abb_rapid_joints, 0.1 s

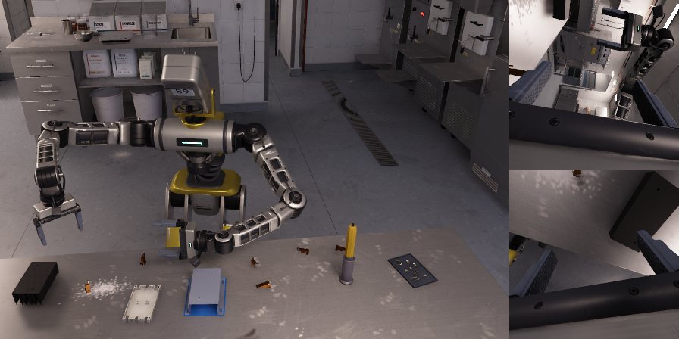R joints 113 55 -113 83 -76 88 -20, 493 -349 946, -1 1 -100, 71 -70 -1, 106. L joints 55 34 -73 88 -23 40 -7, 461 -46 923, -1 -100 0, -1 0 100, 106. Torso joints 342. Base. Camera 1653 369 1864, -87 -8 -49, -9 100 0
T_ROB_R: MoveAbsJ [113.0,54.9,-113.2,83.0,-76.1,87.9,-20.2], vmax, fine, tool0;
T_ROB_R: g_MoveTo 106.0;
T_ROB_L: MoveAbsJ [55.5,33.7,-72.6,87.6,-23.3,40.2,-7.0], vmax, fine, tool0;
T_ROB_L: g_MoveTo 106.0;
Set_torso [341.9];
Set_base [0.0,0.0,0.0];

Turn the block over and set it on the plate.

T_ROB_R: MoveAbsJ [110.2,53.8,-116.2,74.8,-76.1,84.0,-12.0], vmax, fine, tool0;
T_ROB_L: MoveAbsJ [55.3,33.5,-72.5,87.5,-23.0,39.8,-6.9], vmax, fine, tool0;
